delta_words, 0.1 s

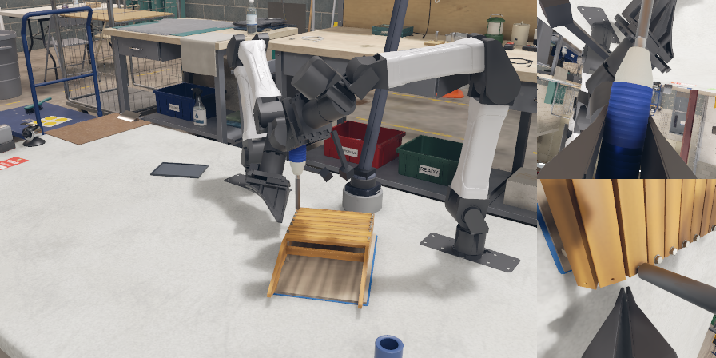R 17 576 1162, -22 77 -60, -10 -63 -77, 3. L 55 400 1153, -49 48 73, -83 1 -56, 37. Camera 618, -1 38 92, 100 2 0

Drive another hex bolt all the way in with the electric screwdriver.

R right 0 tipaway 0 L right 0 tipaway 0 close 10
